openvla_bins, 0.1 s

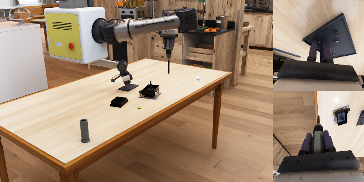R 195 -275 1729, 3 94 34, -85 -16 51, 31. L -60 -27 2164, 25 90 36, -16 -33 93, 13. Base. Camera 733, -3 -94 -34

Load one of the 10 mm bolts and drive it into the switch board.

128 128 128 128 128 128 0 128 128 128 128 128 128 0 128 128 128
